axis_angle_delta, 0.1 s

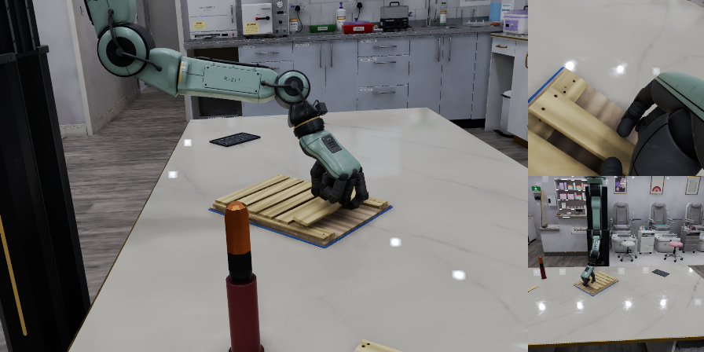R 552 -51 24, -9 11 -99, 72 -68 -14, 16, tips 23 33 129, 23 81 130, 8 54 76, -14 52 68. Base. Camera 398 -1089 445, 0 95 -32, 100 -2 -5

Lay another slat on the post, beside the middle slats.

position: -0.1 0.0 -0.4; rotation: -0.96 -0.26 -0.06 0.4; gripper: 0.1; thumb: 0.0 0.6 -0.2; index: 0.1 -0.7 -0.3; middle: 0.0 0.0 0.0; ring: 0.0 0.0 0.0
